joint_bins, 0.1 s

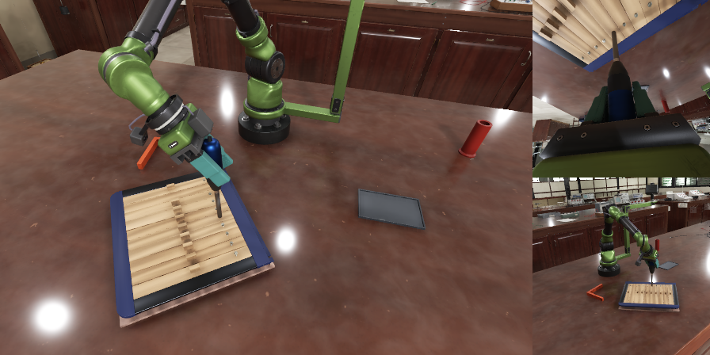R joints 24 29 18 92 -2 90 -149, 411 40 165, -16 55 -82, -96 -27 0, 40. Camera 785 231 508, -72 -20 -66, -29 96 2

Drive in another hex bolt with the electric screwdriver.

128 128 128 128 128 128 128 81
